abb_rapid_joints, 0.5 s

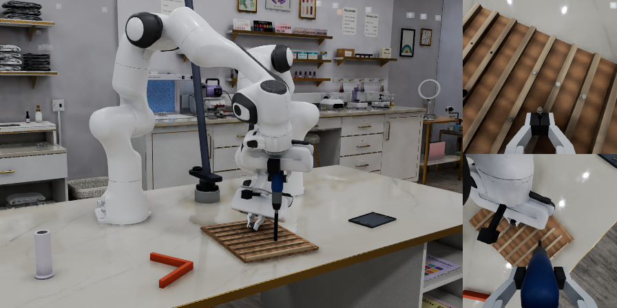R joints 27 13 -2 120 25 55 -122, 540 -83 209, -23 27 -93, 76 65 0, 34. L joints 70 36 -16 120 125 19 47, 426 -84 32, 20 -56 -81, -94 -33 0, 2. Camera 1574 -923 509, -82 54 -17, 55 84 1
T_ROB_R: MoveAbsJ [26.5,13.1,-1.8,120.4,24.7,54.9,-121.7], vmax, fine, tool0;
T_ROB_R: g_MoveTo 34.3;
T_ROB_L: MoveAbsJ [69.7,35.8,-16.0,120.4,125.4,19.3,47.0], vmax, fine, tool0;
T_ROB_L: g_MoveTo 1.9;

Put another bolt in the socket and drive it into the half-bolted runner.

T_ROB_R: MoveAbsJ [26.5,11.3,-1.7,120.1,23.8,56.5,-120.5], vmax, fine, tool0;
T_ROB_R: g_MoveTo 0.4;
T_ROB_L: MoveAbsJ [69.8,36.4,-16.1,120.1,125.9,19.4,46.7], vmax, fine, tool0;
T_ROB_L: g_MoveTo 3.3;
